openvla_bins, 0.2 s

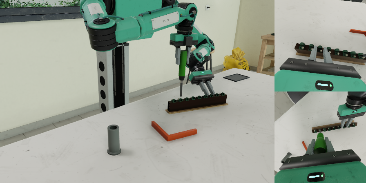R 199 -133 1074, 0 93 37, 94 -12 31, 34. L 350 6 1180, 27 82 -51, -94 12 -31, 23. Base. Camera 500, 0 -93 -36

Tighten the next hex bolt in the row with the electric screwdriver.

122 130 126 128 128 128 55 128 128 128 128 128 128 52 128 128 128
